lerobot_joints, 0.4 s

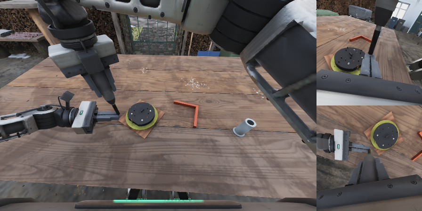R joints 106 -14 -83 74 -76 98 54, 345 150 252, 0 -1 -100, 58 -82 1, 31. L joints 48 81 -81 117 -9 39 -116, 343 160 120, 17 -96 -21, -98 -17 1, 2. Torso joints 344. Base. Head 0 50. Camera 117 0 452, 64 0 -77, 0 -100 0
{"right_j1.pos": 106.0, "right_j2.pos": -13.7, "right_j3.pos": -82.7, "right_j4.pos": 73.8, "right_j5.pos": -75.8, "right_j6.pos": 98.2, "right_j7.pos": 54.1, "right_grip.pos": 28, "left_j1.pos": 48.2, "left_j2.pos": 80.9, "left_j3.pos": -81.4, "left_j4.pos": 117.0, "left_j5.pos": -9.3, "left_j6.pos": 39.5, "left_j7.pos": -115.9, "left_grip.pos": 2, "t1.pos": 343.8, "forward.pos": 0.0, "left.pos": 0.0, "turn_left.pos": 0.0, "pan.pos": 0.0, "tilt.pos": 50.1}

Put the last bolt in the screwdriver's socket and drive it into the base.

{"right_j1.pos": 105.4, "right_j2.pos": -13.4, "right_j3.pos": -82.9, "right_j4.pos": 74.6, "right_j5.pos": -76.1, "right_j6.pos": 97.3, "right_j7.pos": 54.4, "right_grip.pos": 19, "left_j1.pos": 40.9, "left_j2.pos": 76.7, "left_j3.pos": -79.2, "left_j4.pos": 111.7, "left_j5.pos": 4.4, "left_j6.pos": 47.4, "left_j7.pos": -131.4, "left_grip.pos": 3, "t1.pos": 344.0, "forward.pos": 0.0, "left.pos": 0.0, "turn_left.pos": 0.0, "pan.pos": 0.0, "tilt.pos": 50.0}
